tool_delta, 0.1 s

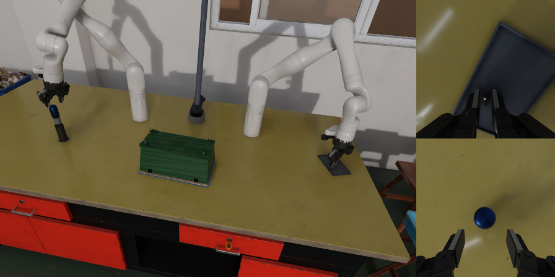R -681 578 1069, -35 91 23, 55 0 84, 54. L 639 777 945, 0 100 0, 81 0 59, 13. Camera 809, 3 58 82, 100 -5 0

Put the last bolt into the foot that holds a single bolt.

L501500504500500499500
